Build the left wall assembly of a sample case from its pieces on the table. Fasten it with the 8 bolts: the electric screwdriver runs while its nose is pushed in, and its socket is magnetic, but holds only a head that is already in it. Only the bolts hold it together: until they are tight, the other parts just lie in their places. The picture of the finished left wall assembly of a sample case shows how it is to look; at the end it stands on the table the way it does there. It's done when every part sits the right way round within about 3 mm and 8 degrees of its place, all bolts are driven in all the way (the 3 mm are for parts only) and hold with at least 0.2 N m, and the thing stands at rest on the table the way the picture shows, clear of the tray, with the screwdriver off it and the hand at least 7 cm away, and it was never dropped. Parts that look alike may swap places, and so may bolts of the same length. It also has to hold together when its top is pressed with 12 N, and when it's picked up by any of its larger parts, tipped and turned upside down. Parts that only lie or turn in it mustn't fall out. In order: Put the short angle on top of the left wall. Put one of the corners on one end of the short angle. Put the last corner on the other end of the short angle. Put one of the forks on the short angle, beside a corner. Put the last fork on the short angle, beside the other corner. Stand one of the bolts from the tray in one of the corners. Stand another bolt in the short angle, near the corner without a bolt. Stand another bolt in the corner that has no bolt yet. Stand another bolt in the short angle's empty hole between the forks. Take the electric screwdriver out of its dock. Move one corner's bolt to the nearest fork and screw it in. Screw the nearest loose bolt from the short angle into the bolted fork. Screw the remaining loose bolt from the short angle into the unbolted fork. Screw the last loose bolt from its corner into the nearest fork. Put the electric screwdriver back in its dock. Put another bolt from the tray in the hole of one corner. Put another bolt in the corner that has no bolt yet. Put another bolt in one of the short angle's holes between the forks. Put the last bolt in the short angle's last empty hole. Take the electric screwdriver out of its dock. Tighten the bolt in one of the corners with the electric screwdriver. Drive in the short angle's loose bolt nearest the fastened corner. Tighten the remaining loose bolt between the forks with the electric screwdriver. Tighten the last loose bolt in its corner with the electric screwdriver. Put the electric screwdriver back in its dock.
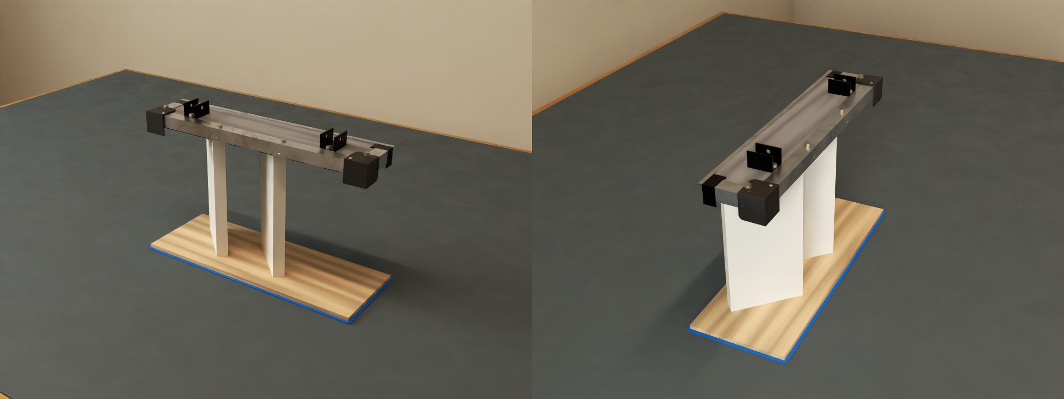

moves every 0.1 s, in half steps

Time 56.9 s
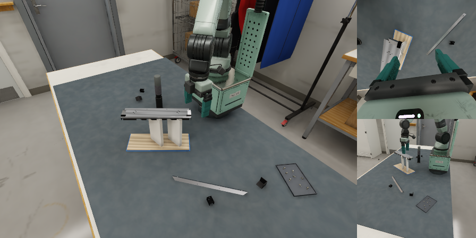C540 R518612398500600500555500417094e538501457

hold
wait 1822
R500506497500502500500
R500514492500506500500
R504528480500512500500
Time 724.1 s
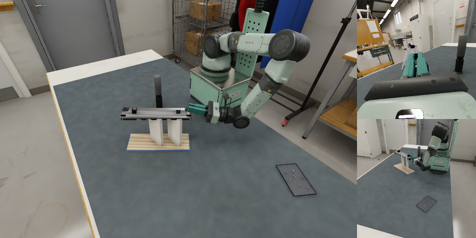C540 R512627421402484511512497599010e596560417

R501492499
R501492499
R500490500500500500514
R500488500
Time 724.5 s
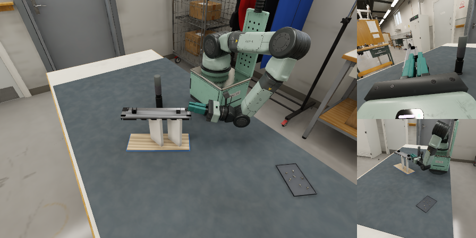C540 R512625421402484511512497599017e596558418

R500488500
R500488500
R500488500
R500490500
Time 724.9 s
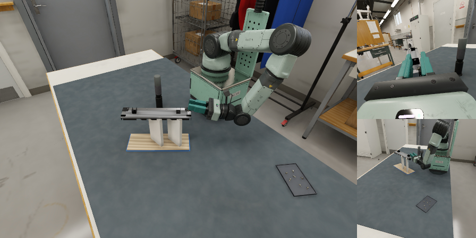C540 R512623421402484511512497599024e596555419

R500492500
R500492500
R500494500
hold
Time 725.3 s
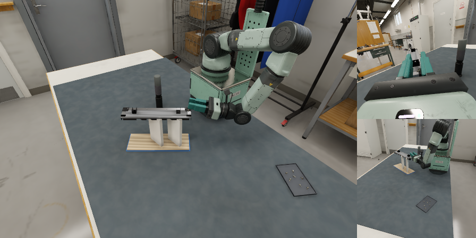C540 R512622421402484511512497599024e596554419

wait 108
R500496500
R499490501
R499480501
R499462501497502497500
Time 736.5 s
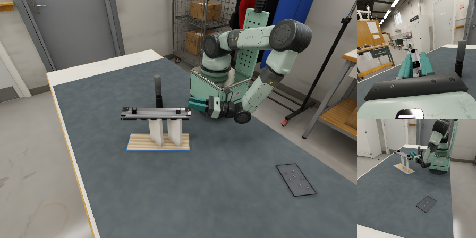C540 R512620421402484511512497599024e595552420

R499456501495508491500
R496470504490518477500
R495494510485528465500
R495506512479532459500
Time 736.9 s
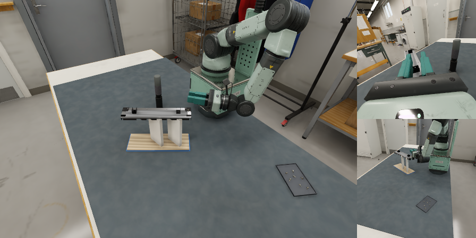C540 R511614422403500523523500597024e587536424

R497510511478534461494
R497510511476536462500
R499510511476538462500
R501510510475536463500
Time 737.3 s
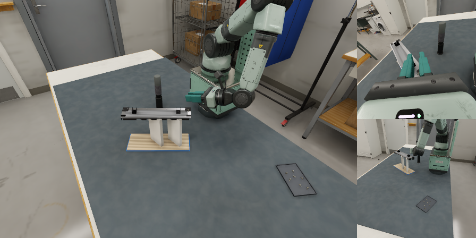C540 R511616425416531544548506587018e573523429

R501510507474536465500
R501510507469538466500
R503510506469538469500
R503508506469536469500
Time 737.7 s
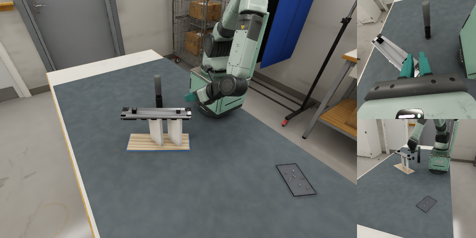C540 R511618426437556553568507573018e560514435

R503508503468536470500
R503508503465536473500
R503506500463536474500
R503504500462536475500
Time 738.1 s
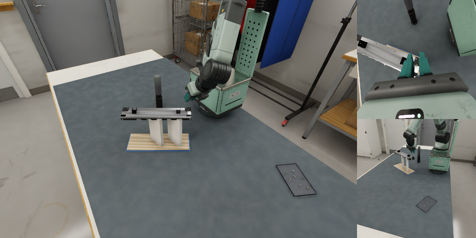C540 R512620426468582548588506548018e549507444

R503504497459536478500
R502506496459536481500
R500506494458534484500
R499504493460532485500
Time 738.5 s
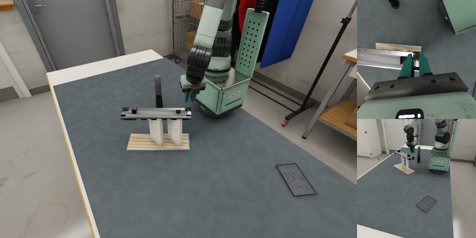C540 R512621426491596527597503523018e543501455

R497508494462530488500
R499522496475522493500
R500536497486512496500
R500534497
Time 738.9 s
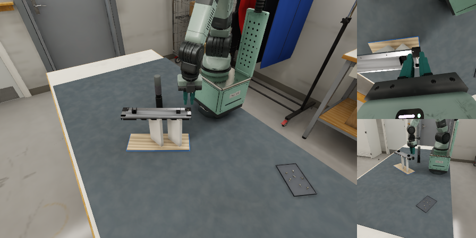C540 R512625424500600509600500506018e539500459

R500526500
R500516500
R500510500
hold
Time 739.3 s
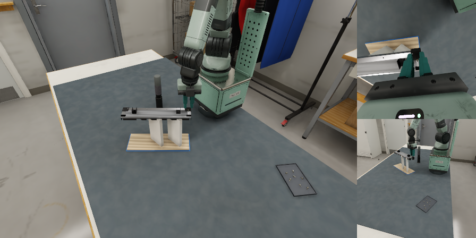C540 R512629424500600508600500506018e537502456

hold
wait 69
R500502500500502500500
R500506500497506500500
R500508500497508500500e505502493
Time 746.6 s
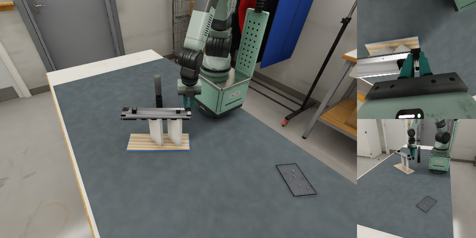C540 R512630424500600507600500504018e537502455

R500508500499506501500
R501508499
R500508500
R500506500
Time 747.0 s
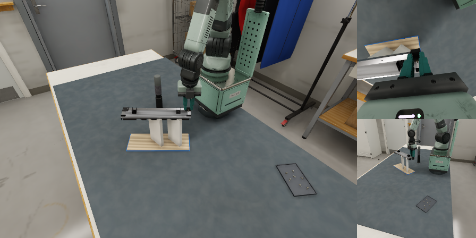C540 R512631424500600507600500502018e538503453

R500504503
R501502501
R500502500
R501502499
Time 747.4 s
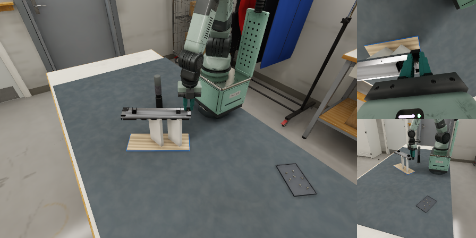C540 R512632424500600507600500502018e538503453

hold
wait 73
R497502500
hold
hold
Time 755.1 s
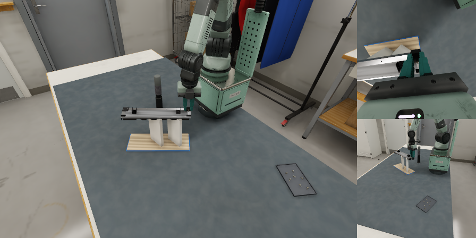C540 R512632424500600507600500502018e537503453

hold
R500500500500500500482
hold
hold
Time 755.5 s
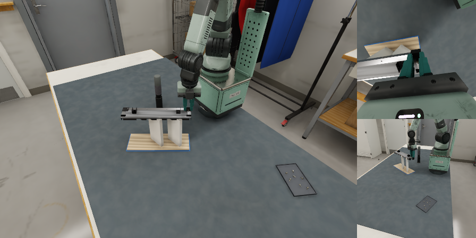C540 R512632424500600507600500502014e537503453

hold
hold
hold
hold
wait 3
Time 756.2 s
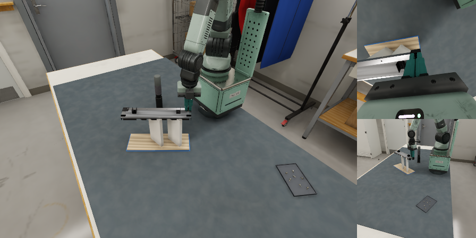C540 R512632424500600507600500502006e537503453

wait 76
R500496500
R500486500
R500478500502508496500
R501474501506520492500
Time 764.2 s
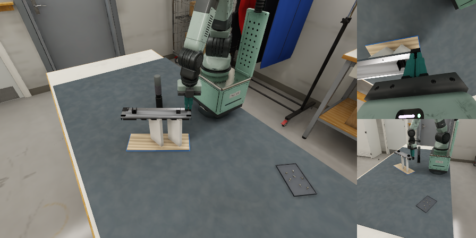C540 R512630424501600507600499500006e538502455

R503482503511534485500
R506490503514546479500
R506496503514552477500
R506498503513552475500
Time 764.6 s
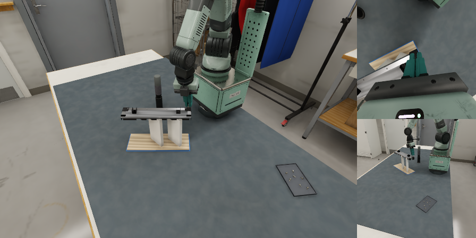C540 R513627425517598514595488470006e535503453

R506498503513552475500
R506496500513552475500
R504494499511552474500
R504494499511554474500
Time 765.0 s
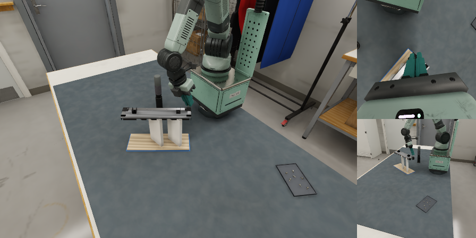C540 R514626425539591512573477436006e528507450

R504496499511552474500
R504496499511552474500
R504494499510552472500
R504494496507552472500
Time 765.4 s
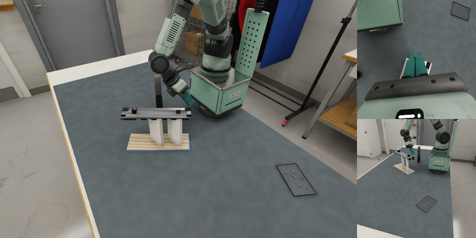C540 R515625425558582500539473412006e521510449

R503494494507552472500e468516497
R503494494509552471500
R503494494507552469500
R500494494506552471500
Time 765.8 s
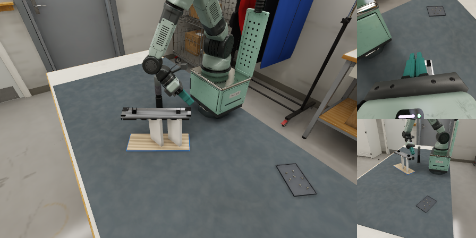C540 R516624424570569481499474403006e514513449

R497494494504552469500
R497492494503550470500
R496492493503550470500
R496494493502550469500
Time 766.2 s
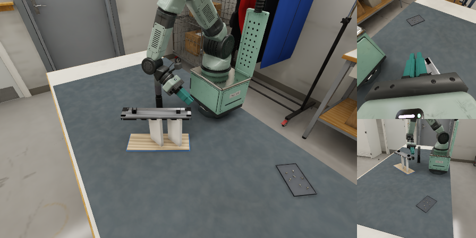C540 R515622422572555456459482411006e506516451

R495494494500550467500
R493492493499552469500e468518510
R492492494499550472500
R492494494499548472500
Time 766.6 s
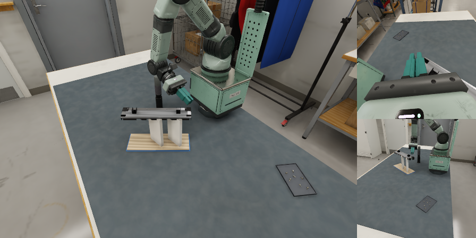C540 R514621421561539432427495432006e500519454

R493504495497538476500
R494514497497528481500
R497522500499516490500
R499524499
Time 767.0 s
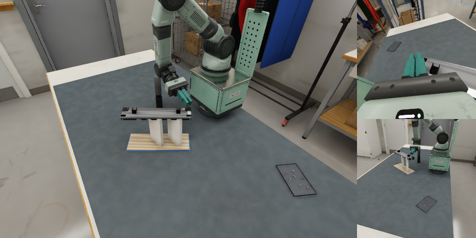C540 R513623420550531419414505449006e493525454

R499520499500502500500
R500514500
hold
R500502500
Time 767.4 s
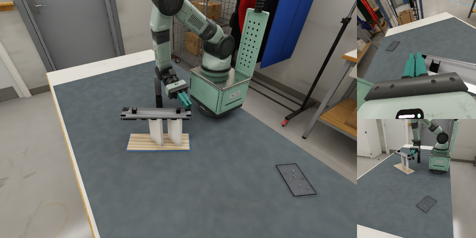C540 R513626420549531419414505450006e490528453

hold
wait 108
R500502500
R501502501
R500504503
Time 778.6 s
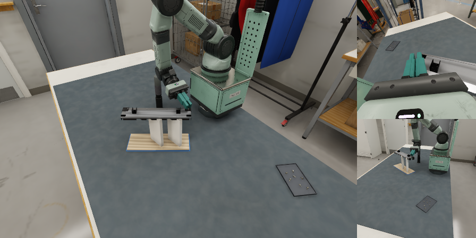C540 R513626420549531419414505449006e490528453

R500504503
R499504501
R500504500
R500504500
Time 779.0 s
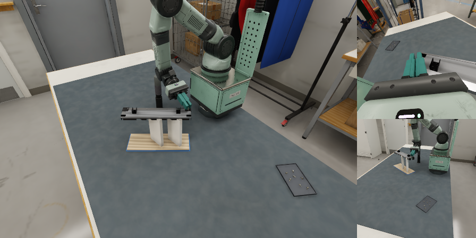C540 R513627420549531419414505449006e489529453

R501504501
hold
R500502500
R499502499
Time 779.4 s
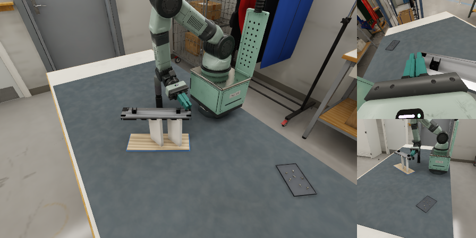C540 R513628421549531419414505449006e489530453

hold
R501502499
hold
hold
R503504500
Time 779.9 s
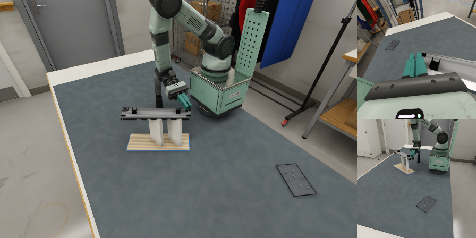C540 R513628421549531419414505449006e489530453

hold
R501504501
hold
R500504500
hold
R500506500
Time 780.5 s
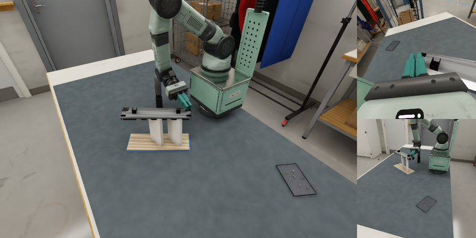C540 R513628421550530419414505449006e489530453

R499508499
R500500500500500500500
hold
R500500500501500501500
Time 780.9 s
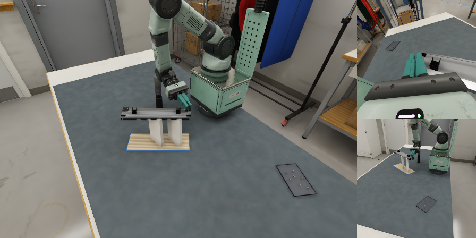C540 R513628421550530418414505449006e488530453

hold
hold
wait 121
R501498499
hold
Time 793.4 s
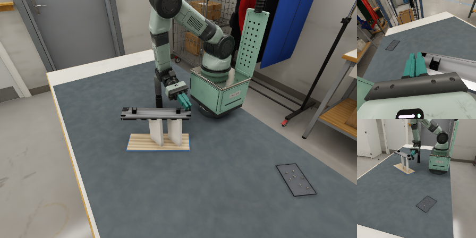C540 R513628421550531419414505449006e489530453

hold
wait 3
R500502500
hold
R500502497
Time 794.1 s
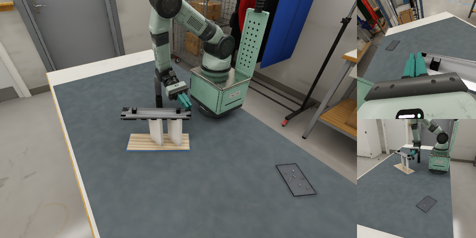C540 R513628420550530419414505449006e489530453

hold
R501502499
R501502501
hold
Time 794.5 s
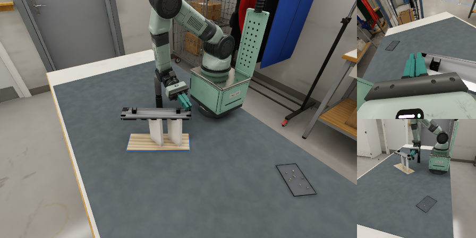C540 R513628420550530419414505449006e489530453

hold
R499500501
hold
R499502499
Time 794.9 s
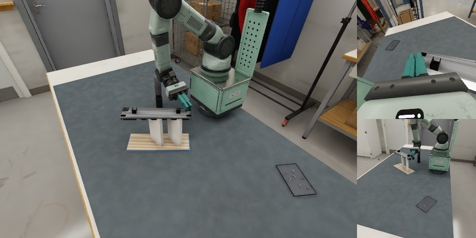C540 R513628420550531419414505449006e489530453

hold
R500502500
R501502501
R501504501
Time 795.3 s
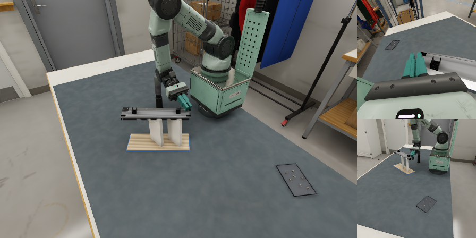C540 R513629420550531419414505449006e488531452

R500504500
hold
R500504500
hold
R500500500500500500500
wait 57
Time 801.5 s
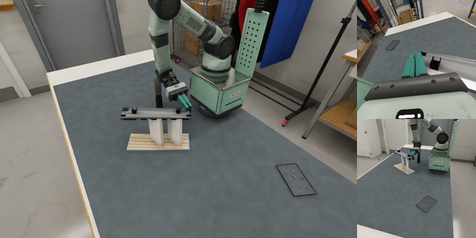C540 R513629420550530419414505449006e488531452

R500500500500500500515
R500500500501500501504
R500502500
hold
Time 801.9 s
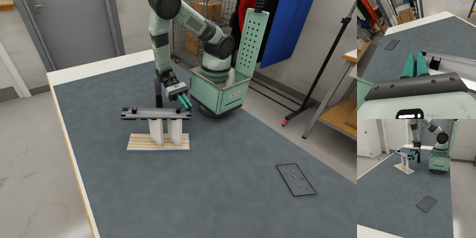C540 R513629420549531419414504449010e488531452

hold
hold
hold
hold
hold
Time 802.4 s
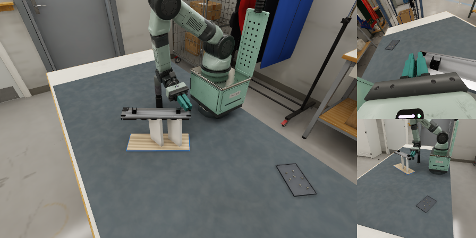C540 R513629420549531419414504449010e488531452

hold
hold
hold
hold
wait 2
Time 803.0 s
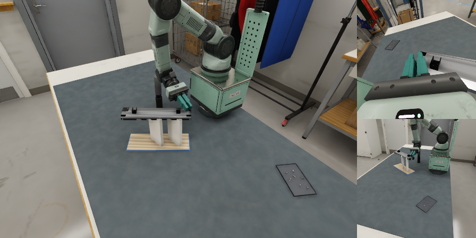C540 R513629420549531419414504449010e488531452

hold
hold
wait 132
R500498500
R499490501
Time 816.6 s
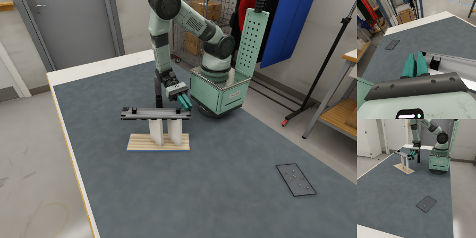C540 R513629420549531419414504449010e488531452

R501478504500496500512
R510466505499488501500
R524462503497474506500
R540470499495460510500
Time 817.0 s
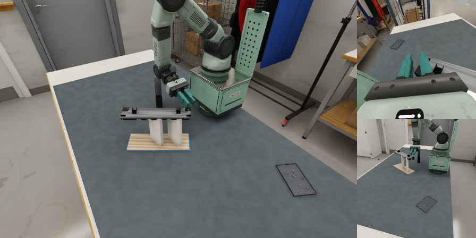C540 R516622421558531425421501439022e493525454

R550480498495448512500
R554486497494442514500
R552490498492442515500
R551492497491442517500
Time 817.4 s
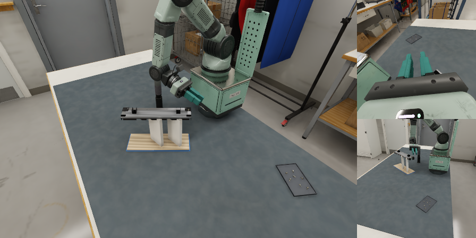C540 R527620421580535451451491413022e501521450

R548494497491442517500
R547496498491442514500e546490467
R545496500491442514500
R544500498488442514500
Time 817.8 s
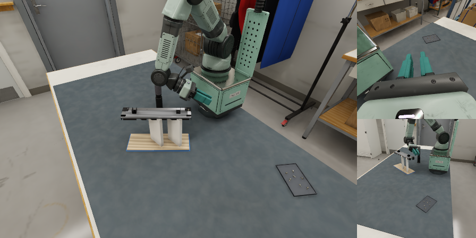C540 R536619421589542484492481402022e510518444

R543502497488444514500
R541504495487442512500
R536504495487444512500
R536506495485444511500
